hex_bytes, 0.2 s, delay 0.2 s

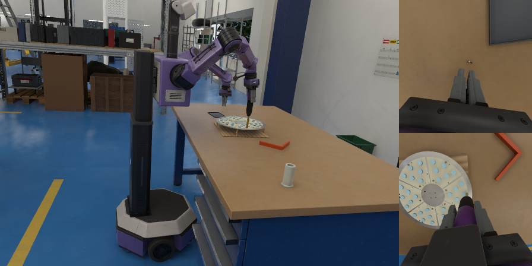R 323 296 1693, 17 99 4, 26 0 -97, 35. L 233 464 2326, 0 100 3, -100 0 -3, 8. Base. Camera 523, 2 29 96, 100 -8 0

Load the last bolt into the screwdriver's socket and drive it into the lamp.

800800800800800800FFA8068388317D37EF4A0E7C800800800
